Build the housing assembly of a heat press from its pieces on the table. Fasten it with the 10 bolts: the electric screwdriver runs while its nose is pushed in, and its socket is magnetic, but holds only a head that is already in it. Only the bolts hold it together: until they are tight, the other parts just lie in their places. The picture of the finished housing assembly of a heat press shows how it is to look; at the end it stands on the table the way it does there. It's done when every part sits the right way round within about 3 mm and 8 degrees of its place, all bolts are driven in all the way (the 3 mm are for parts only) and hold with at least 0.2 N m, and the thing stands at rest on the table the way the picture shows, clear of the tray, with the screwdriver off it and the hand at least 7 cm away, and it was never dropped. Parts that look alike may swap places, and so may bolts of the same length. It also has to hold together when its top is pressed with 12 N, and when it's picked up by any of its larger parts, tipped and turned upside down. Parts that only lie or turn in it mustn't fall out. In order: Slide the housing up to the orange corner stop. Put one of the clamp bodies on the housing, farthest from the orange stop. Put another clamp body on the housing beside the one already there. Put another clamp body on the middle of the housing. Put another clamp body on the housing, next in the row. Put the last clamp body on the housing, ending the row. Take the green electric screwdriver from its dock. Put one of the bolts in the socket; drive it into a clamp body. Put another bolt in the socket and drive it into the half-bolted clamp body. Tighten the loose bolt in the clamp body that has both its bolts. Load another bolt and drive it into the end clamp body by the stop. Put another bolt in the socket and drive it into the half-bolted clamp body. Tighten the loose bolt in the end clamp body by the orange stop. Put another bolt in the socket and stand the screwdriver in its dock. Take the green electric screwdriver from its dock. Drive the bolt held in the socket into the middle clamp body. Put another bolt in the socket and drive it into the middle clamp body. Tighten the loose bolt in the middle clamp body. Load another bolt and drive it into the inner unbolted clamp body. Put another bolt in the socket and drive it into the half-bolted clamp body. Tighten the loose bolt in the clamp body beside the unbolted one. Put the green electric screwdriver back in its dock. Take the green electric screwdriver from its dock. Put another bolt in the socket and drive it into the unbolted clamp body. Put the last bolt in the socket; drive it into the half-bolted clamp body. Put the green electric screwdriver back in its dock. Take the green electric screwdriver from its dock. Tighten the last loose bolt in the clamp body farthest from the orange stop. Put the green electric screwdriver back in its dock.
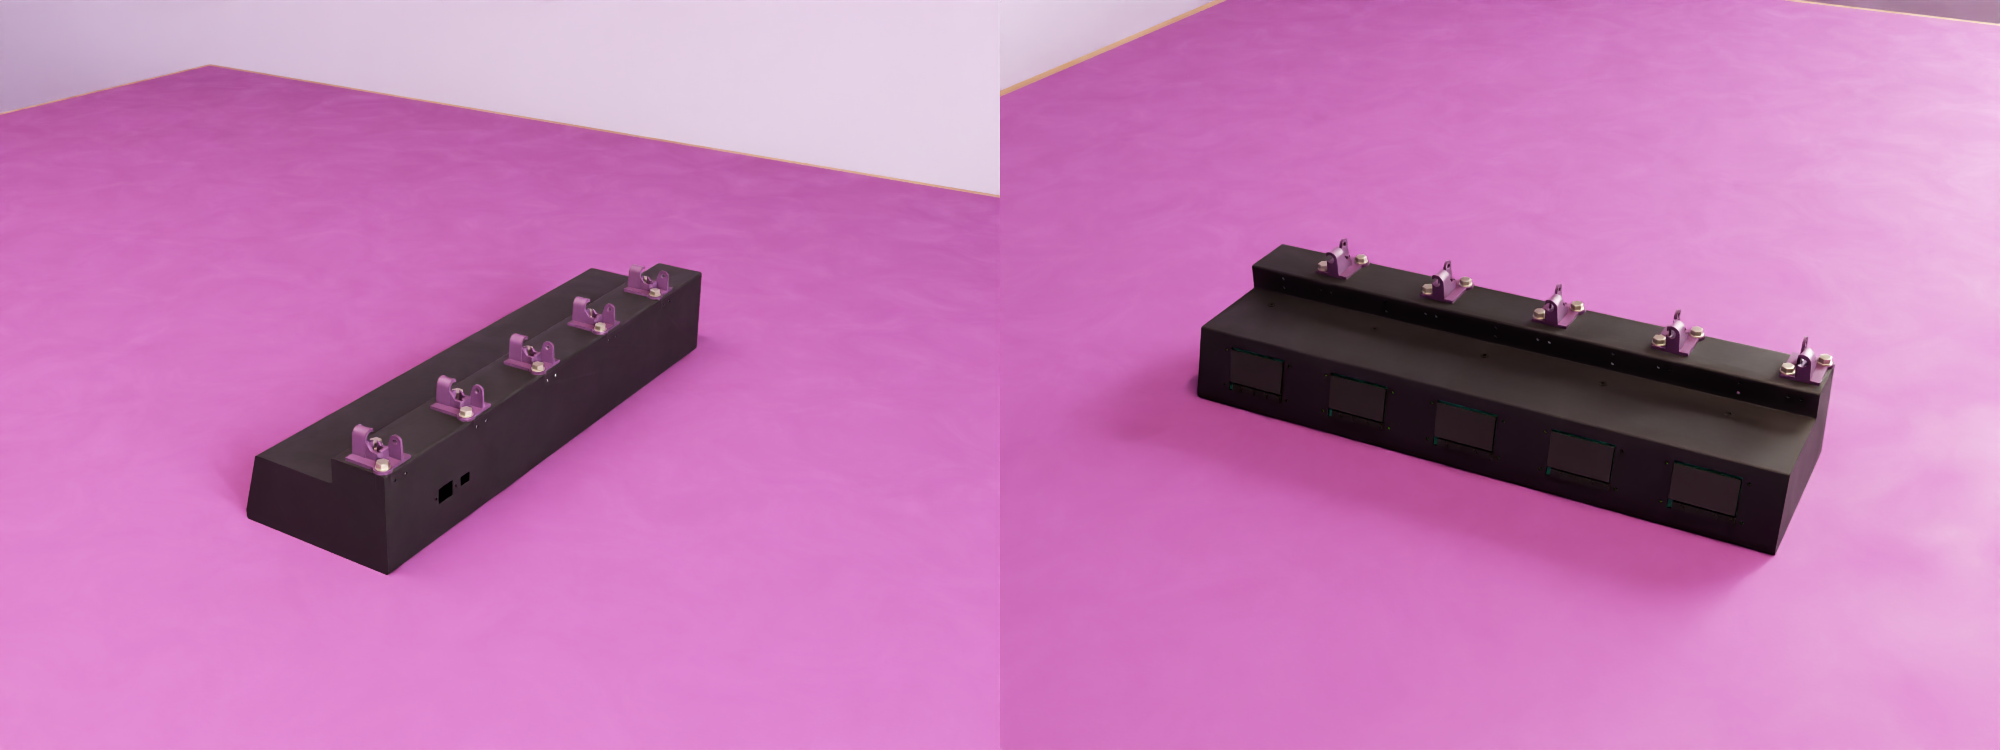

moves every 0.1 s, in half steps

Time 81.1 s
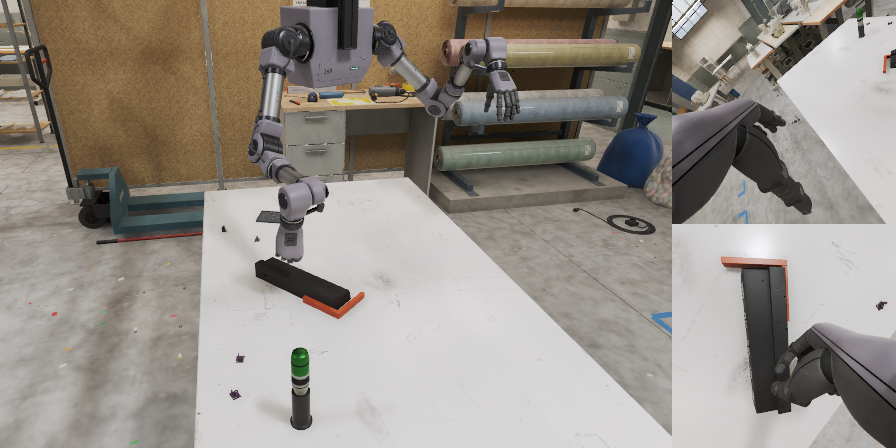C527 R472679550480566573506575434004t515533624i522560626m505544574r489540566l473538559e448620606 L639596648500600500482500598096t515512623i526395624m505394625r484394622l460398603e607604722

R499500499491534513500
R499500499491532513500
R497502497489532515500
R497502497488532513500
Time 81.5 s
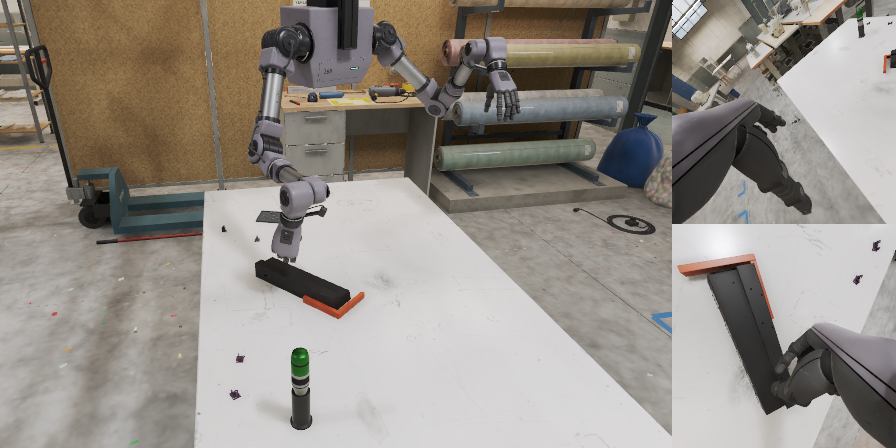C527 R472680550491570571482569430004t515533624i522560626m505544574r489540566l473538559e448621607 L639596648500600500482500598096t515512623i526395624m505394625r484394622l460398603e607604722

R496500499488532511500
R496500499488534511500
R496500499488532511500
R497500497486532512500
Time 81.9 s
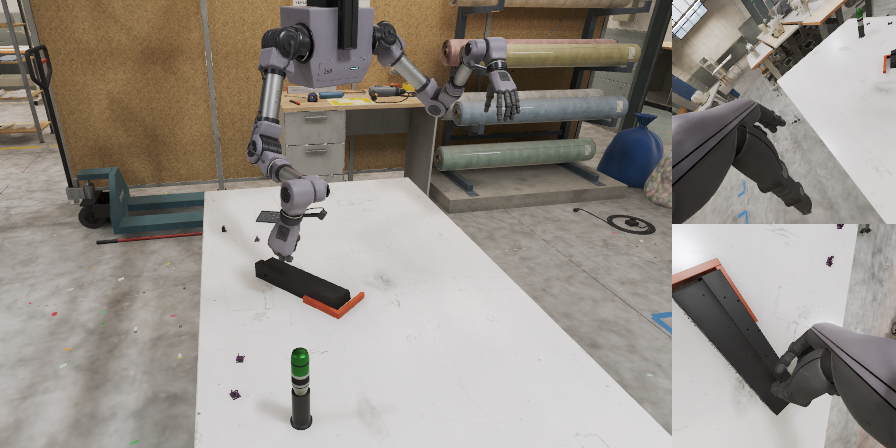C527 R471680549502576565459560431004t515533624i522560626m505544574r489540566l473538559e446622610 L639596648500600500482500598096t515512623i526395624m505394625r484394622l460398603e607604722

R496502499486532512500
R496502499486532509500
R497500497486532509500
R498500496485532511500
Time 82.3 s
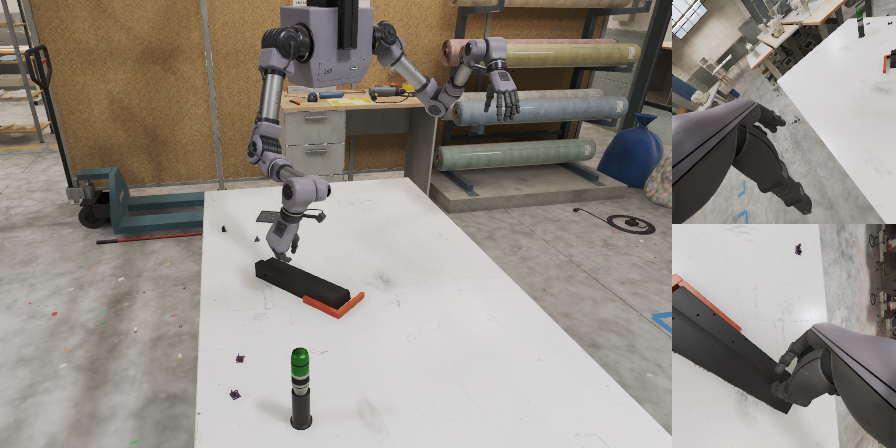C527 R471680548511583554438549438004t515533624i522560626m505544574r489540566l473538559e446623612 L639596648500600500482500598096t515512623i526395624m505394625r484394622l460398603e607604722

R497500497483532509500
R497500500483532509500
R496498499483534509500
R498496496482532508500
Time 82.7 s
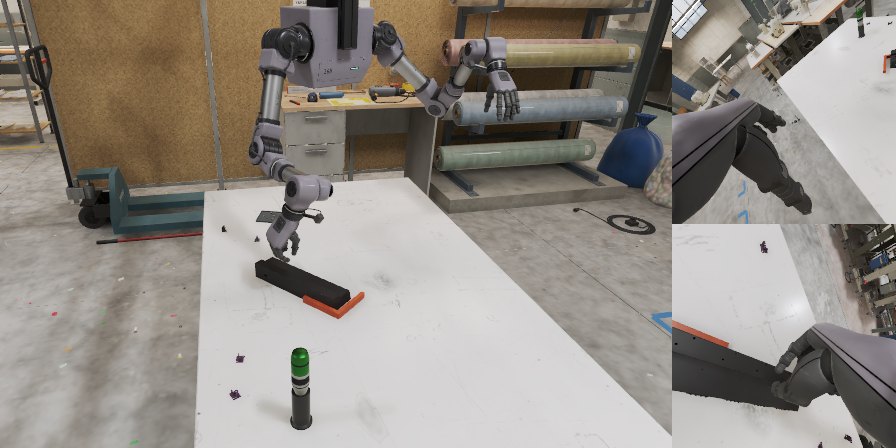C527 R471680547517590540421537450004t515533624i522560626m505544574r489540566l473538559e447624615 L639596648500600500482500598096t515512623i526395624m505394625r484394622l460398603e607604722

R498498496482532508500
R496500499483532507500
R496500499483532507500
R496498499481530507500
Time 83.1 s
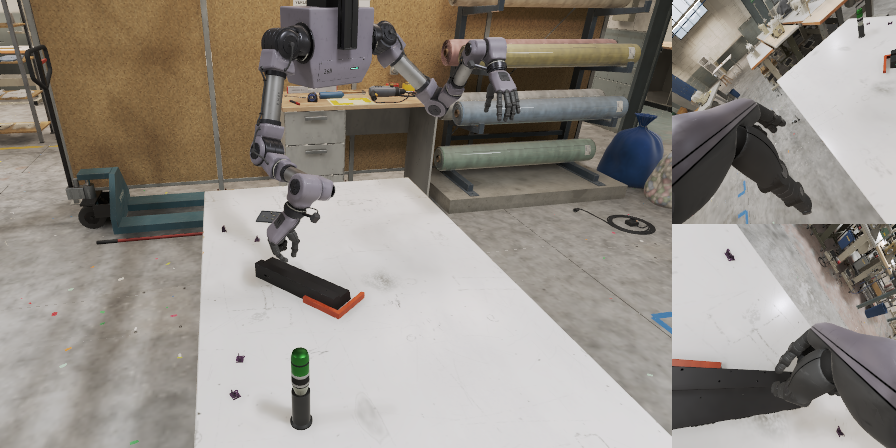C527 R470680546520595523410527467004t515533624i522560626m505544574r489540566l473538559e447625618 L639596648500600500482500598096t515512623i526395624m505394625r484394622l460398603e607604722

R496498499481530507500
R496498499481530507500
R496498499479530505500
R496498499479530505500
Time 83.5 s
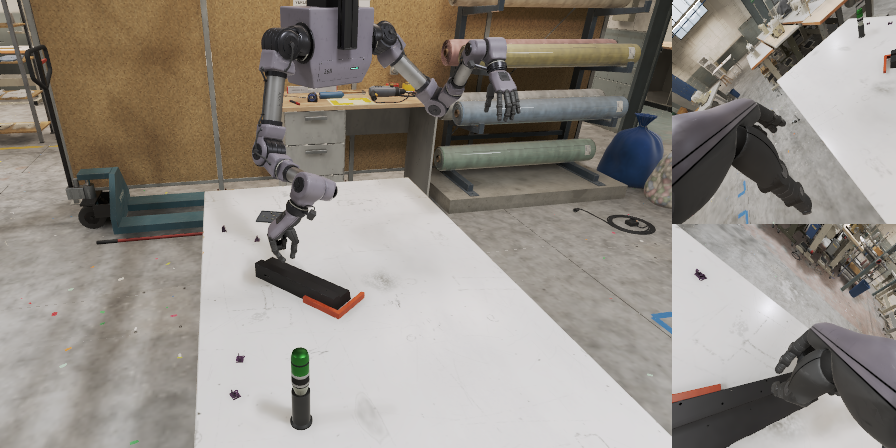C527 R469680545518598503403519485004t515533624i522560626m505544574r489540566l473538559e448626621 L639596648500600500482500598096t515512623i526395624m505394625r484394622l460398603e607604722

R496498499480530504500
R499496499480530504500
R499496499478530504500
R497498500478530504500
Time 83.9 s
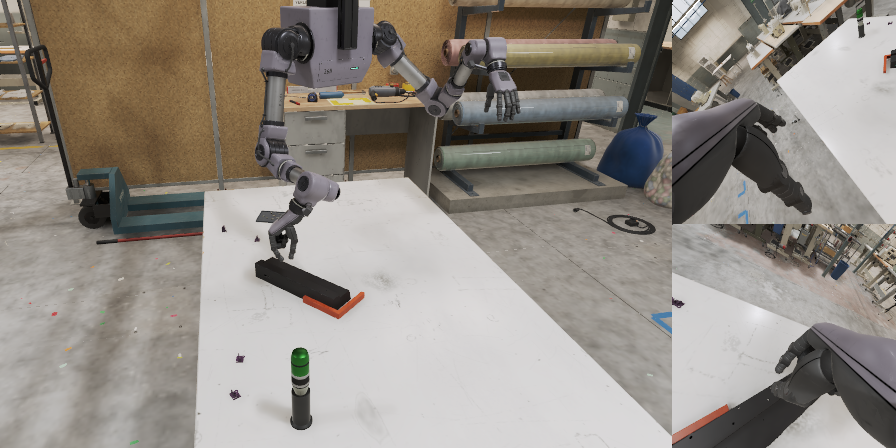C527 R468679544514598484401515504004t515533624i522560626m505544574r489540566l473538559e450627624 L639596648500600500482500598096t515512623i526395624m505394625r484394622l460398603e607604722

R497498500478528504500
R497498500479526503500
R499498501485520502500
R497500500489514501500
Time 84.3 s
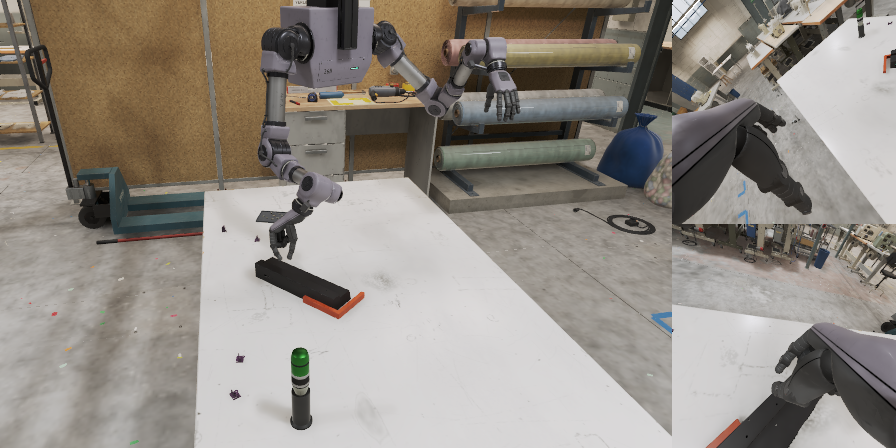C527 R467678544508595469403515520004t515533624i522560626m505544574r489540566l473538559e452628626 L639596648500600500482500598096t515512623i526395624m505394625r484394622l460398603e607604722

R499500499493508502500
hold
hold
hold
hold
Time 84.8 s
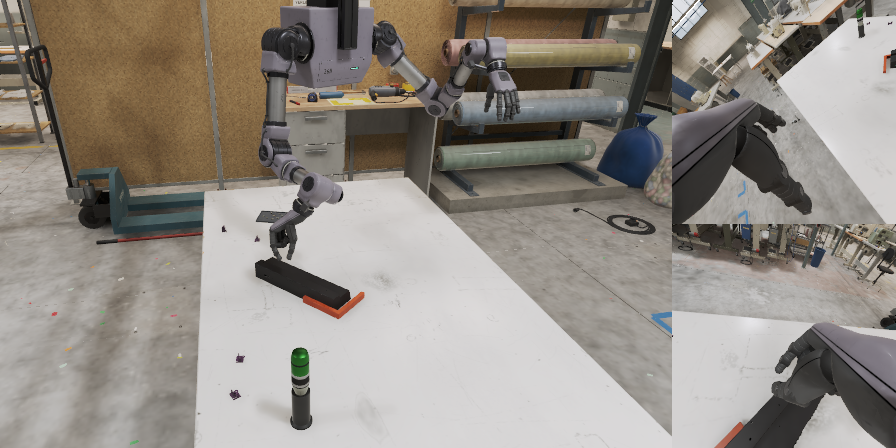C527 R467679543507594467403514521004t515533624i522560626m505544574r489540566l473538559e453628627 L639596648500600500482500598096t515512623i526395624m505394625r484394622l460398603e607604722

hold
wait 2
B504497499
B511490496
B520482493
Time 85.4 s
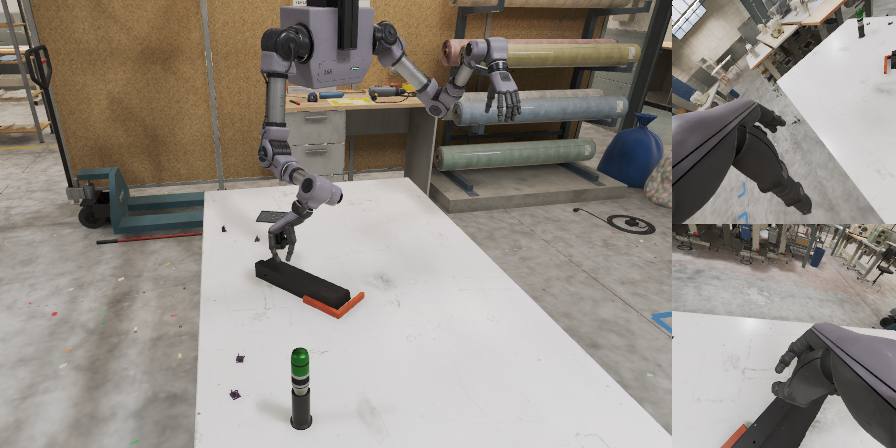C527 R466679540506594467404514522004t515533624i522560626m505544574r489540566l473538559e452628624 L639596643500600500483500599096t515512623i526395624m505394625r484394622l460398603e607604719

B529474491
B538468488
B543462486
B546459485
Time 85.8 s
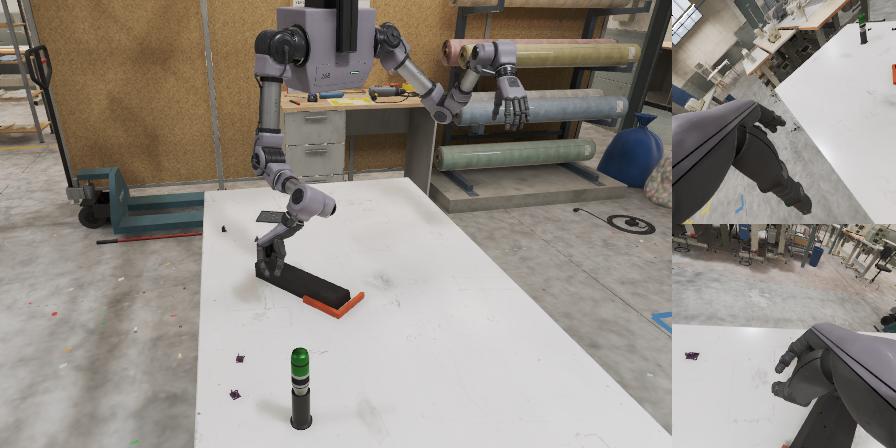C527 R460678518505594466404515526004t515533624i522560626m505544574r489540566l473538559e450628606 L636596615500600500487500599096t515512623i526395624m505394625r484394622l460398603e607604695

B548458485
B548458485
B546459485
B542462486
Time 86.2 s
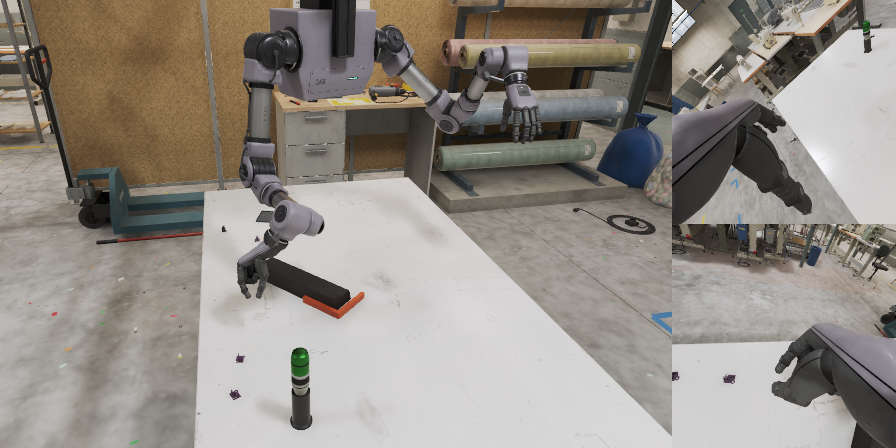C527 R451678493504594466406514530004t515533624i522560626m505544574r489540566l473538559e445628580 L631596581500600500491500600096t515512623i526395624m505394625r484394622l460398603e607604662

B537467488
B529475490
B521482493
B512489496
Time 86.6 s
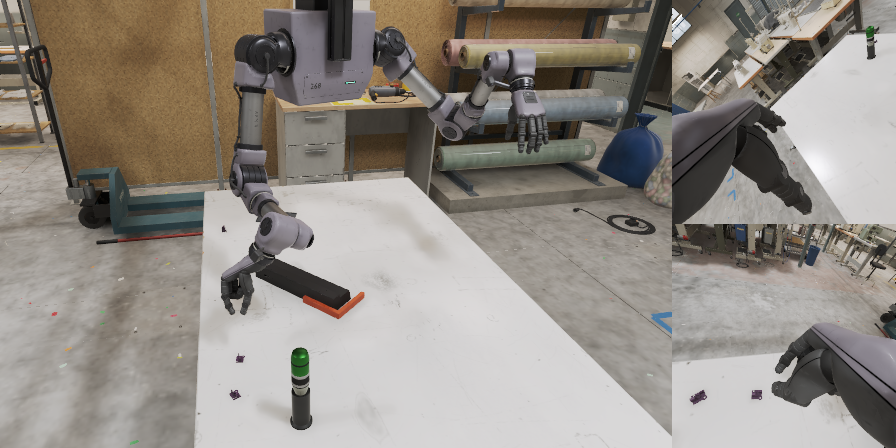C527 R445678478503594466407515532004t515533624i522560626m505544574r489540566l473538559e441628564 L628596562500600500494500600096t515512623i526395624m505394625r484394622l460398603e605604641

hold
hold
hold
hold
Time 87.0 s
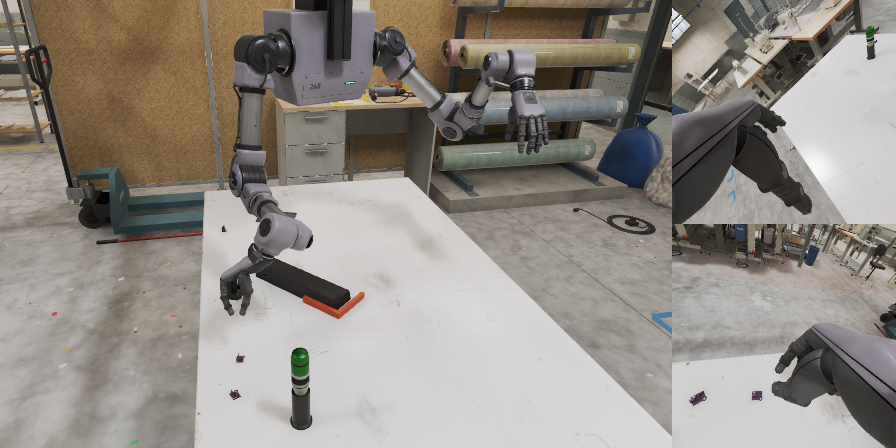C527 R445679478503594466407514533004t515533624i522560626m505544574r489540566l473538559e441628563 L628596562500600500494500600096t515512623i526395624m505394625r484394622l460398603e605604640

hold
hold
hold
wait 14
R500506500
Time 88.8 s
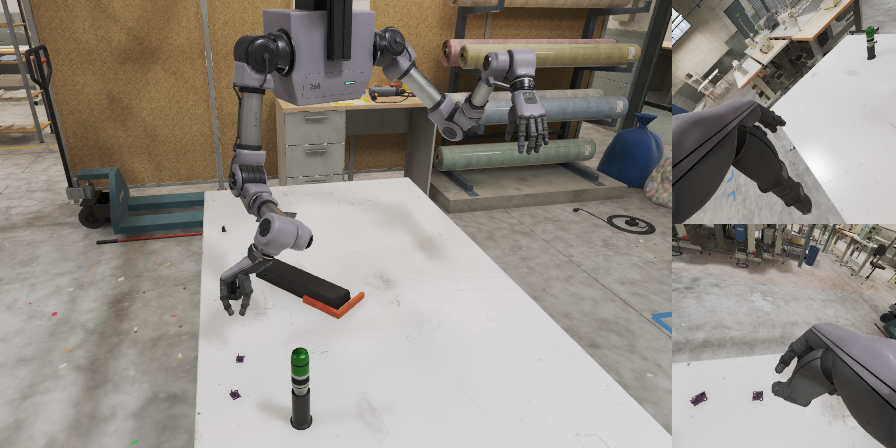C527 R445679478503594466407514533004t515533624i522560626m505544574r489540566l473538559e441628563 L628596562500600500494500600096t515512623i526395624m505394625r484394622l460398603e605604640

R500516503
R502534504
R502554504
R502566504
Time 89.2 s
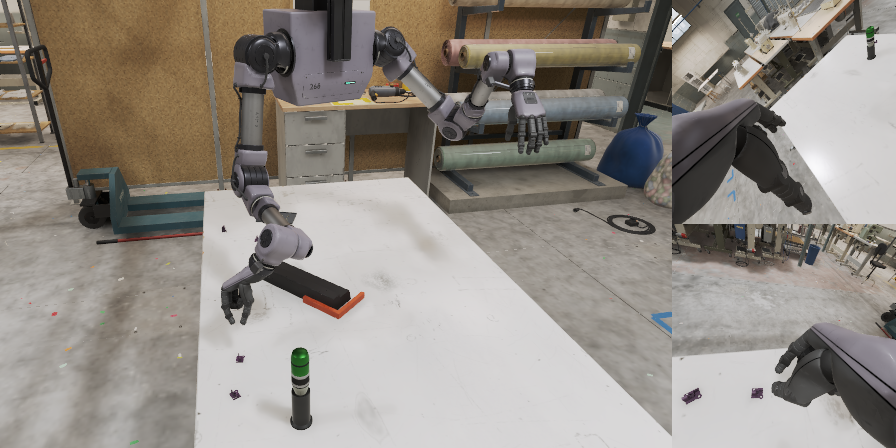C527 R445688479502594466407514533004t515533624i522560626m505544574r489540566l473538559e442629563 L628596562500600500494500600096t515512623i526395624m505394625r484394622l460398603e605604640

R502574507
R500568508
R500546506
R500526503
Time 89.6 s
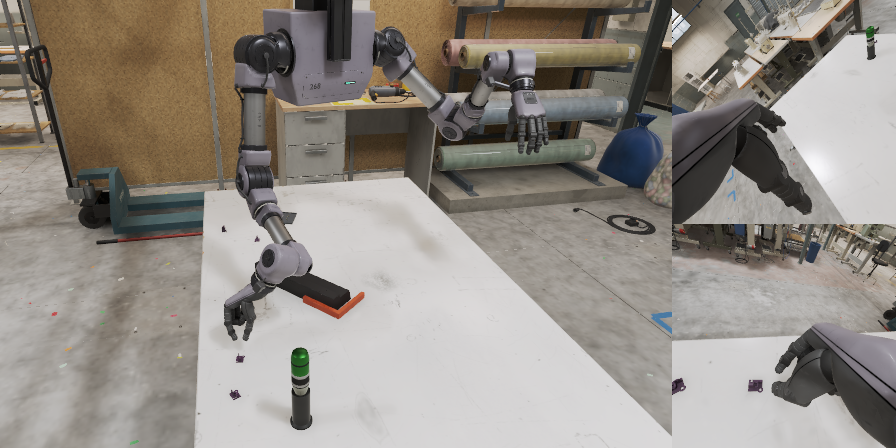C527 R445700480502594466407514533004t515533624i522560626m505544574r489540566l473538559e446629563 L628596562500600500494500600096t515512623i526395624m505394625r484394622l460398603e605604639

R500512500
hold
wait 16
R500500500500502500500
R500504494
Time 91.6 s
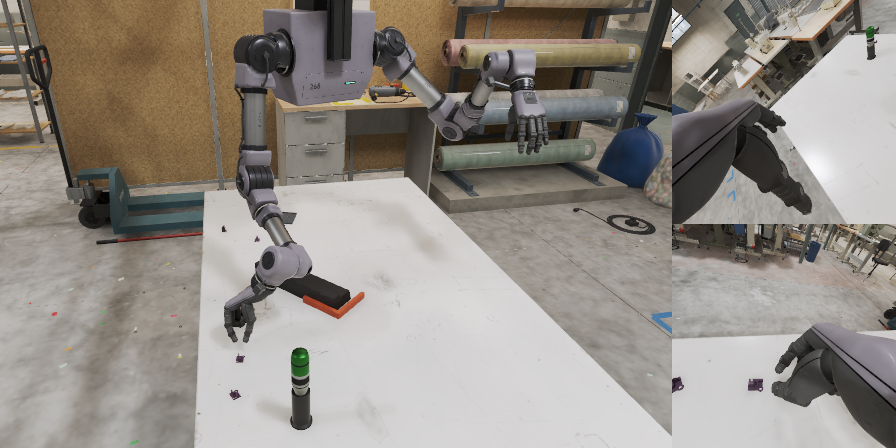C527 R445701480502594466407514533004t515533624i522560626m505544574r489540566l473538559e446629562 L628596562500600500494500600096t515512623i526395624m505394625r484394622l460398603e605604640

R499510486
R497518479
R497520476
R498520482
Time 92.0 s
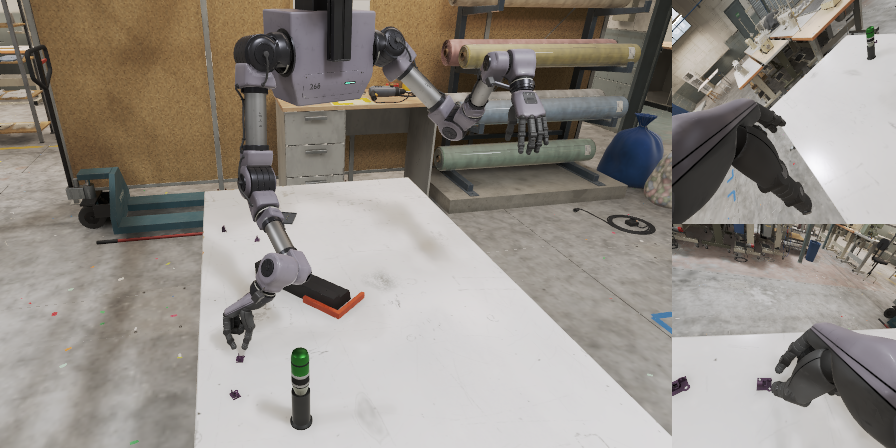C527 R445704476502594466407514533004t515533624i522560626m505544574r489540566l473538559e448627557 L628596562500600500494500600096t515512623i526395624m505394625r484394622l460398603e605604640

R499518489
R500514494
R501508496
hold
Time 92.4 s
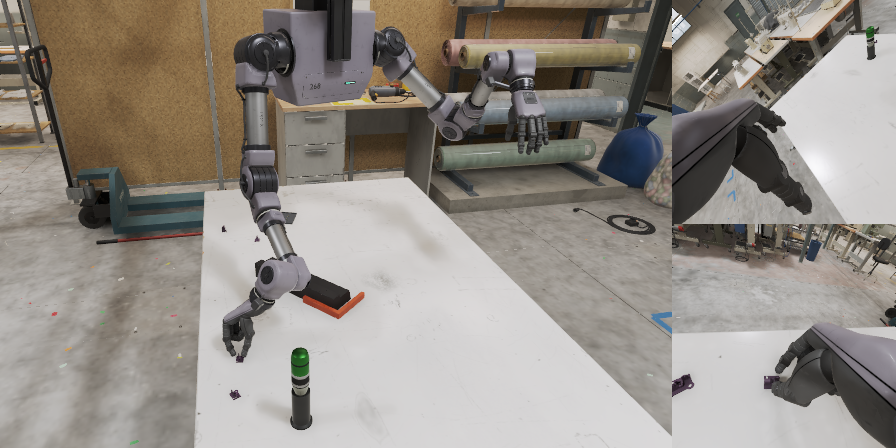C527 R445707474502594466407514533004t515533624i522560626m505544574r489540566l473538559e450626554 L628596562500600500494500600096t515512623i526395624m505394625r484394622l460398603e605604640

R500502500500502500500
R499500501
hold
hold
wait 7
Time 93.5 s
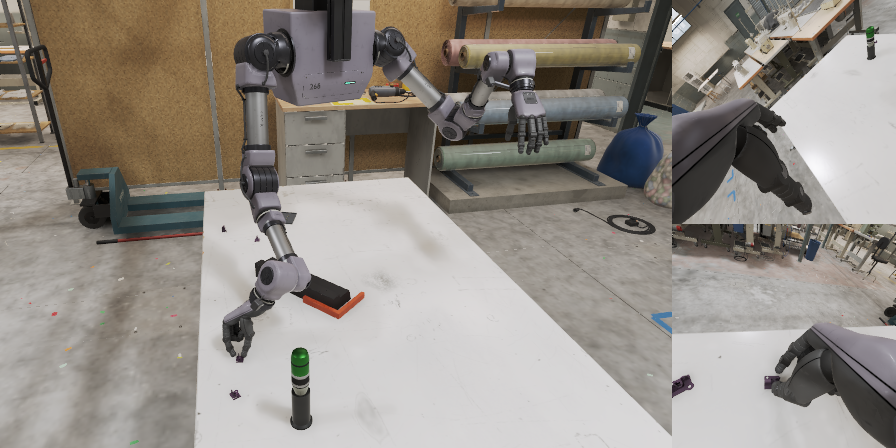C527 R445707474502594466407514534004t515533624i522560626m505544574r489540566l473538559e450626554 L628596562500600500494500600096t515512623i526395624m505394625r484394622l460398603e605604640

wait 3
Rt500504500i500497500
Rt500505500i500495500
Rt500505500i500494500
Rt500505500i500494500
Rt500505500i500494500
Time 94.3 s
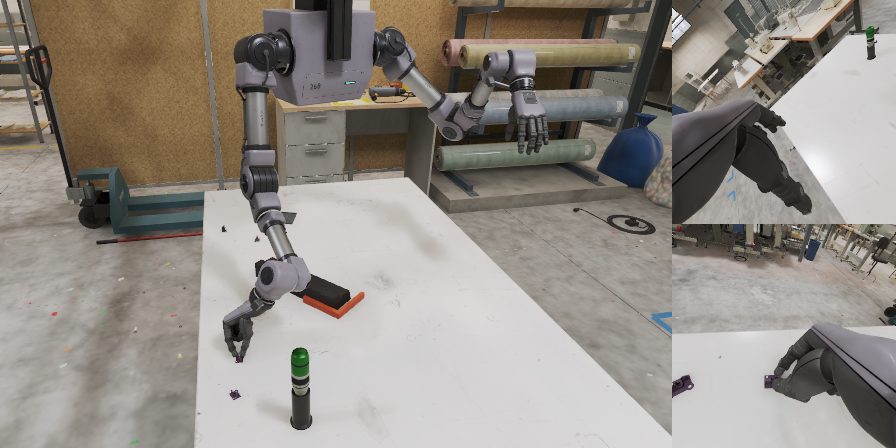C527 R445707474502594466407514534000t515538625i521554626m505544574r489540566l473538559e450626554 L628596562500600500494500600096t515512623i526395624m505394625r484394622l460398603e605604640

Rt500505500i500497500
Rt500503499i499494498m500500499
Rt501503498m500500497r500500497l500500498
R500500500t501506498i499492497
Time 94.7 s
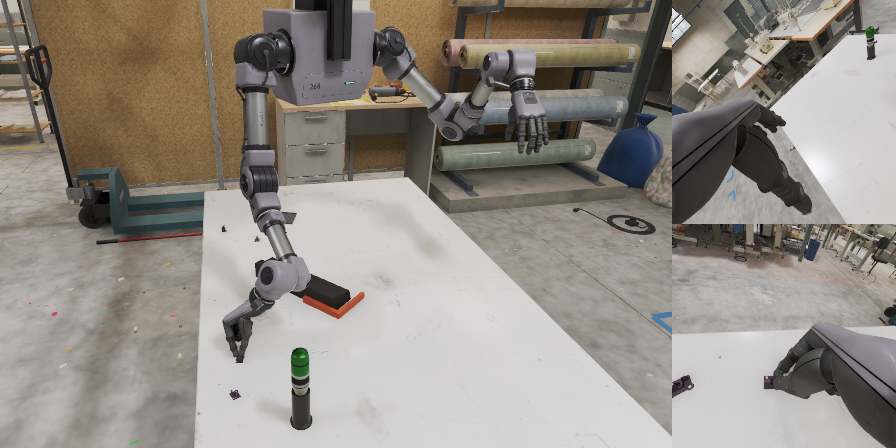C527 R445707474502594466407514534000t515540625i521552626m505544573r489540565l473538559e450626554 L628596562500600500494500600096t515512623i526395624m505394625r484394622l460398603e605604640

R500496500i499494498m500500497r500500497l500500497
R500492500m500500497r500501498
R501490499r500501498l500501498
R501486499
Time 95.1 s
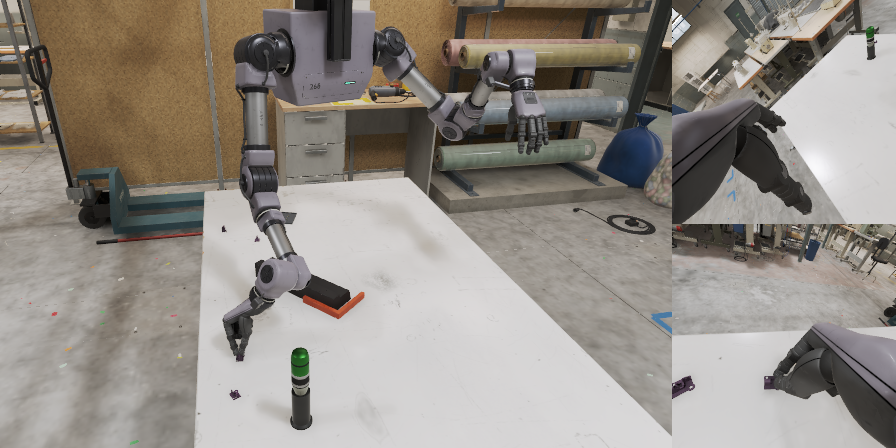C527 R445706474502594466407514534000t514541625i521551626m505544569r489541562l473538556e450627555 L628596562500600500494500600096t515512623i526395624m505394625r484394622l460398603e605604640

R500482500m500500499
R499482501
R500482500
R500484500
